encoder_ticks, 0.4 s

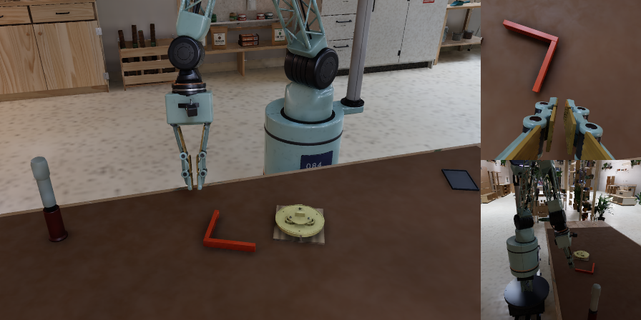R joints 63 25 134 49 17 -95, 361 -485 98, 27 -5 -96, -26 -97 -2, 12. Torso joints 8. Base. Camera 1366 -654 736, -83 25 -49, 29 96 0
2764,2332,3572,2606,2240,972,12,8,0,0,2048

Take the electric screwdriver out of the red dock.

2769,2313,3551,2518,2271,1054,52,8,0,0,2048
